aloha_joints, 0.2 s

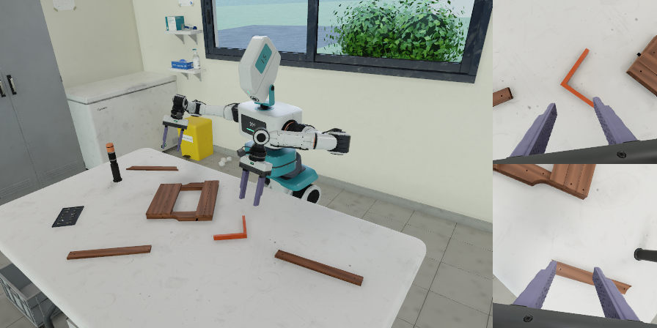R joints 81 68 -55 117 -96 101 -15, 459 -330 144, 34 0 -94, 81 -50 30, 66. L joints 135 71 -119 112 -84 85 48, 457 364 140, 28 2 -96, 16 -99 3, 67. Torso joints 202. Base. Camera 1161 1328 875, -53 -73 -44, -80 60 -4
[2.353, 1.236, -2.082, 1.958, -1.463, 1.487, 0.836, 0.52, 1.413, 1.191, -0.964, 2.039, -1.677, 1.768, -0.262, 0.52, 0.202, 0.000, 0.000, 0.000]

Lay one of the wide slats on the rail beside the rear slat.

[2.328, 1.256, -2.085, 1.859, -1.478, 1.552, 0.511, 0.52, 1.413, 1.191, -0.964, 2.039, -1.677, 1.768, -0.262, 0.52, 0.202, 0.000, 0.000, 0.000]
